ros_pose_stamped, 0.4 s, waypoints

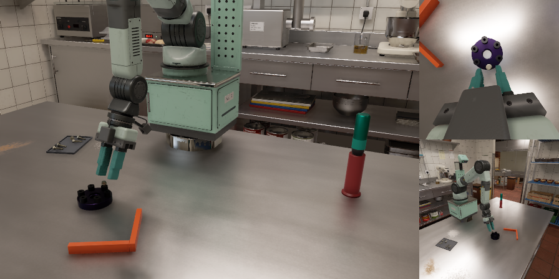R 427 -26 60, 42 -7 -91, -11 -99 3, 30. Camera 1083 568 480, -84 -40 -36, -42 91 0
pose: {position: {x: 0.4266, y: -0.0260, z: 0.0595}, orientation: {x: 0.975, y: -0.049, z: 0.215, w: 0.025}}
gripper: {position: 0.0303}

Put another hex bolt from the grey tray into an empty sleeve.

pose: {position: {x: 0.4221, y: -0.0336, z: 0.0771}, orientation: {x: 0.979, y: -0.092, z: 0.178, w: 0.028}}
